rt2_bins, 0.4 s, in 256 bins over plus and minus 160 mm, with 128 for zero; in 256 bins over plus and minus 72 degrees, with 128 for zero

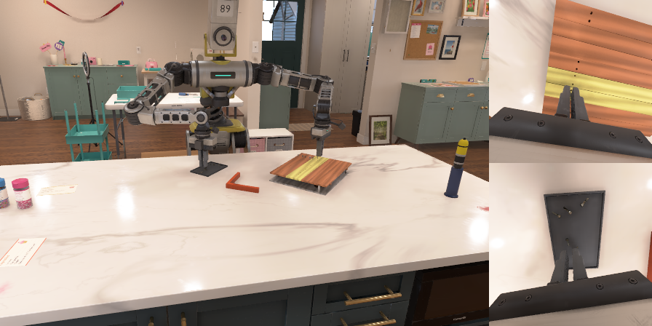R 353 -130 32, 0 0 -100, 58 82 0, 9. L 416 380 71, 1 0 -100, 69 -72 1, 5. Base. Camera 1789 -300 559, -91 22 -34, 23 97 2

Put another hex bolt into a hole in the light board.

0 125 130 128 128 128 128 226 128 127 128 128 128 128 255 128 128 128
